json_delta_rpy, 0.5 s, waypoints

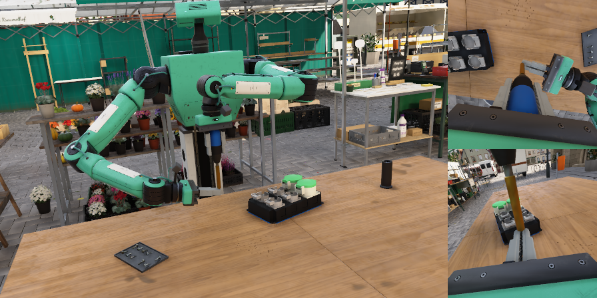R 536 -121 128, 9 98 -16, 100 -9 0, 3. L 538 -112 272, -1 0 -100, -1 -100 0, 36. Base. Camera 1671 -445 600, -92 29 -27, 32 94 -7

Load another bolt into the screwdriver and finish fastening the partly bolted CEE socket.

{"right": {"position": {"x": -0.2, "y": 0.8, "z": 1.8}, "rotation": {"roll": 0.4, "pitch": -0.1, "yaw": 0.1}, "grip": 0.00}, "left": {"position": {"x": -0.1, "y": 0.6, "z": -1.1}, "rotation": {"roll": -0.4, "pitch": -0.1, "yaw": 0.1}, "grip": 0.00}, "base": {"forward": 0.0, "left": -0.1, "turn_left": 0.0}}
